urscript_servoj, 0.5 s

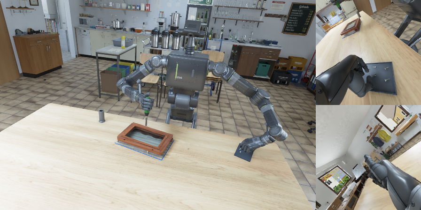R joints 9 51 -25 122 131 -4 3, 434 -114 302, 16 99 6, 97 -16 18, 0, tips 66 95 80, 22 43 72, 6 38 69, -11 36 68, -27 37 71. L joints 26 64 -34 66 108 -88 -94, 339 461 21, -20 -4 -98, -11 99 -1, 3, tips 18 -33 106, 18 -60 108, 7 -43 74, -10 -40 66, -21 -39 60. Torso joints 310. Base. Camera 1392 79 779, -87 -17 -45, -23 97 7
servoj([0.1645, 0.8842, -0.4319, 2.1336, 2.2900, -0.0674, 0.0566]) # right
rq_move(255) # right
set_thumb([0.066, 0.095, 0.080]) # right
set_index([0.022, 0.043, 0.072]) # right
set_middle([0.006, 0.038, 0.069]) # right
set_ring([-0.011, 0.036, 0.068]) # right
set_little([-0.027, 0.037, 0.071]) # right
servoj([0.4469, 1.1169, -0.5891, 1.1557, 1.8855, -1.5320, -1.6389]) # left
rq_move(246) # left
set_thumb([0.018, -0.033, 0.106]) # left
set_index([0.018, -0.060, 0.108]) # left
set_middle([0.007, -0.043, 0.074]) # left
set_ring([-0.010, -0.040, 0.066]) # left
set_little([-0.021, -0.039, 0.060]) # left
set_torso([0.310])
set_base([0.000, 0.000, 0.0000])

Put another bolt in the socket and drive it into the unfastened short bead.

servoj([0.1696, 0.8926, -0.4381, 2.1358, 2.2903, -0.0626, 0.0588]) # right
set_thumb([0.064, 0.096, 0.080]) # right
set_index([0.022, 0.043, 0.069]) # right
set_middle([0.005, 0.041, 0.065]) # right
set_ring([-0.012, 0.038, 0.064]) # right
set_little([-0.027, 0.038, 0.068]) # right
servoj([0.4119, 1.0991, -0.5902, 1.1291, 1.8836, -1.5038, -1.6689]) # left
rq_move(245) # left
set_little([-0.021, -0.039, 0.059]) # left
set_base([0.000, 0.000, -0.0002])
